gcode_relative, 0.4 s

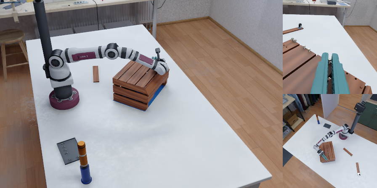R 570 12 178, 21 93 -30, 97 -23 0, 6. Camera -82 -1475 1144, 28 74 -61, 94 -35 2

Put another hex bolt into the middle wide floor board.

G91 G1 X0.0 Y0.0 Z0.0 A0.0 B0.0 C0.0 S21.0
